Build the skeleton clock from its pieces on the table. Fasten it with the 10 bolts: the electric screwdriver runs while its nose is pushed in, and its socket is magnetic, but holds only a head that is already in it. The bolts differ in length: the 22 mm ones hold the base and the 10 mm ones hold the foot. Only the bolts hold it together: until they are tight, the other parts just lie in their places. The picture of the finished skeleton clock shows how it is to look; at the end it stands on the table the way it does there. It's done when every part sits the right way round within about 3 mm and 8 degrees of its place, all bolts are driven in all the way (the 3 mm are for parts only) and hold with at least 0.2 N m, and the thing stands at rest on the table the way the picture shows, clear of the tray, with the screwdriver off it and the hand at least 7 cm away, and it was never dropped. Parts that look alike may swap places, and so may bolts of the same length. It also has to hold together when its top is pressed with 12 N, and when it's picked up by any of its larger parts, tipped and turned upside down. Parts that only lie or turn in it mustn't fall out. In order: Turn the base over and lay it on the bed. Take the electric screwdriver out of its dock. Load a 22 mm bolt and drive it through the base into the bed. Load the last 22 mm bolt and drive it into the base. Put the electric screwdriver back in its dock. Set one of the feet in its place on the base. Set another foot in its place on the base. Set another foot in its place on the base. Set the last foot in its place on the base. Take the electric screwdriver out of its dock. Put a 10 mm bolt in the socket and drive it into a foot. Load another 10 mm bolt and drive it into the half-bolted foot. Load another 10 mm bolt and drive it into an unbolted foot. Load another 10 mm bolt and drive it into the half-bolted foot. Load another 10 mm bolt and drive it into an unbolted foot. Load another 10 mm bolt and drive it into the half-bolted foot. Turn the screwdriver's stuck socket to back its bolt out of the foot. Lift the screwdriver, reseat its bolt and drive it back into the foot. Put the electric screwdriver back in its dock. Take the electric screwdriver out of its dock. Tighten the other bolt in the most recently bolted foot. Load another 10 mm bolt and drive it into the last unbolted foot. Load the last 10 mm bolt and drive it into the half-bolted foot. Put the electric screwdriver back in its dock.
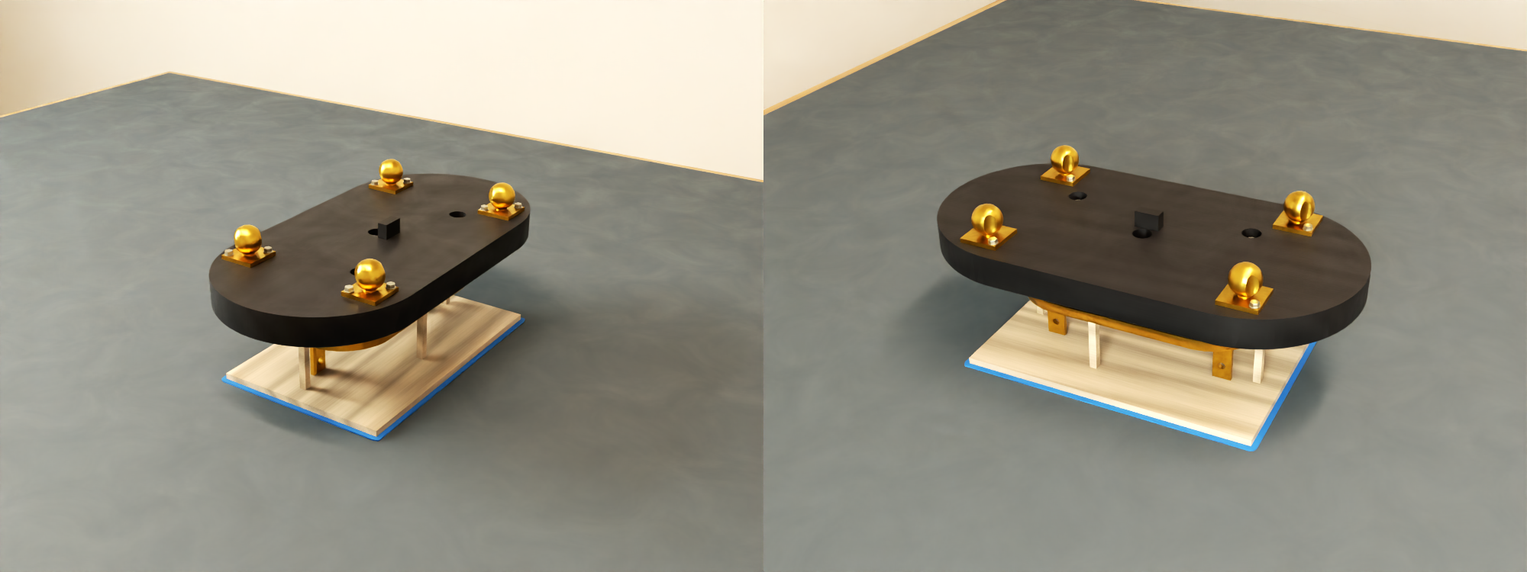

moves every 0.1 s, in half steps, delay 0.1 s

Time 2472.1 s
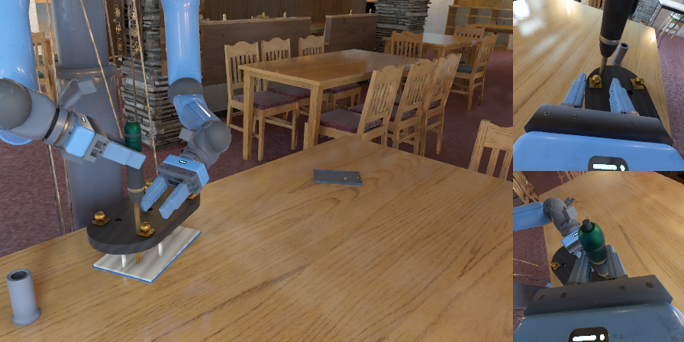C523 R449575452576551541545505411030e375569499 L452605459452541422415499552044e454574580

hold
hold
hold
hold
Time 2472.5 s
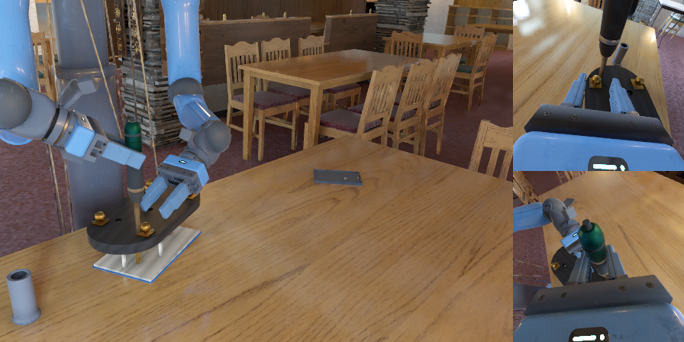C523 R449575452576551541545505411029e375569499 L452605459452541422415499552044e454574580

hold
hold
hold
hold
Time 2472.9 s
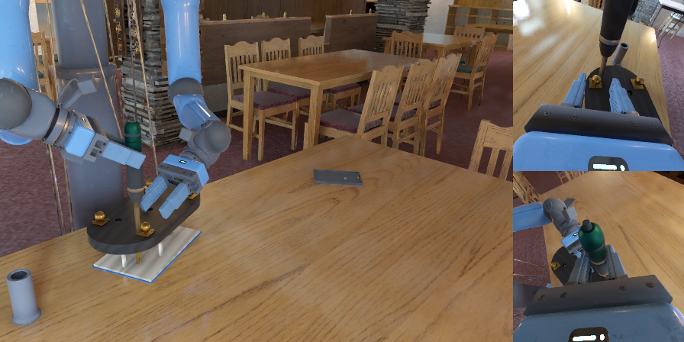C523 R449575452576551541545505411029e375569499 L452605459452541422415499552044e454574580

hold
hold
hold
hold
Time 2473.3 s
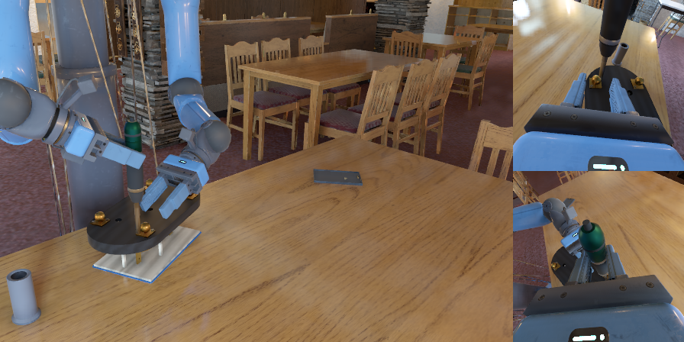C523 R449575452576551541545505411029e375569499 L452605459452541422415499552044e454574580

hold
hold
hold
hold
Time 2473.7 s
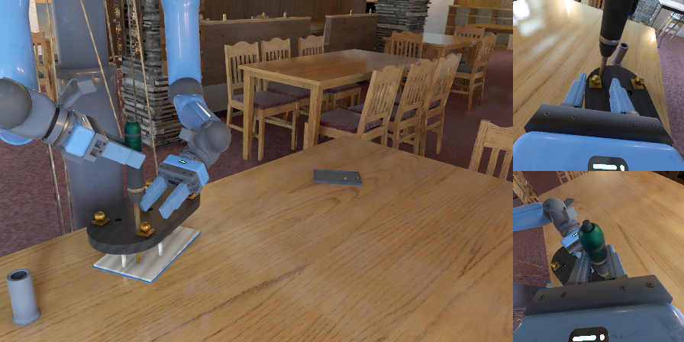C523 R449575452576551541545505411030e375569499 L452605459452541422415499552044e454574580

hold
hold
hold
hold
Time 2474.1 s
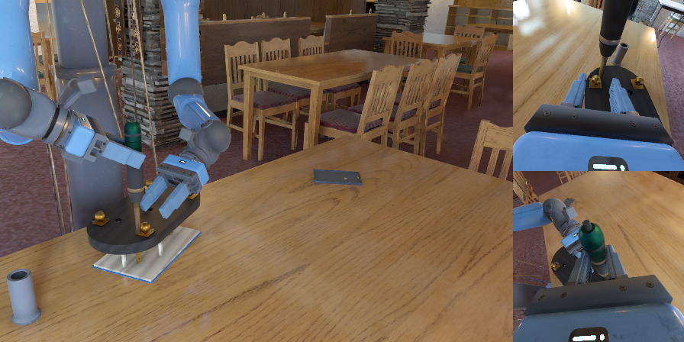C523 R449574452576551541545505411029e375569499 L452605459452541422415499552044e454574580

hold
hold
hold
hold
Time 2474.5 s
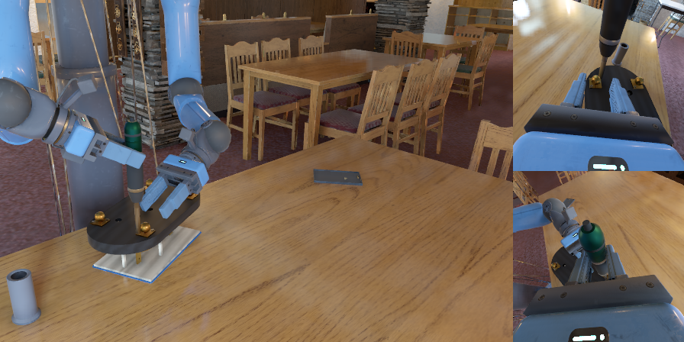C523 R449574452576551541544505411029e375569499 L452605459452541422415499552044e454574580

hold
hold
hold
hold
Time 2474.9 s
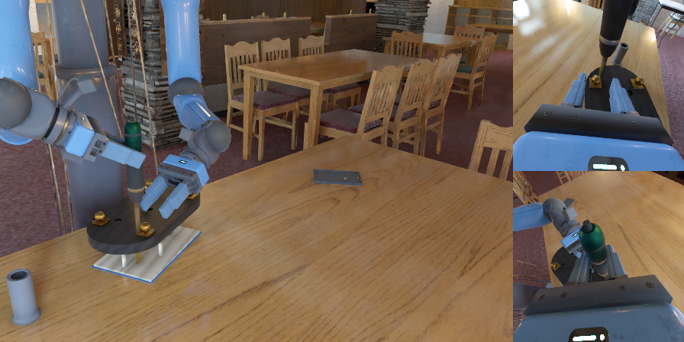C523 R449574452576551540544505411029e375569499 L452605459452541422415499552044e454574580

R501506508503498504526
hold
hold
hold
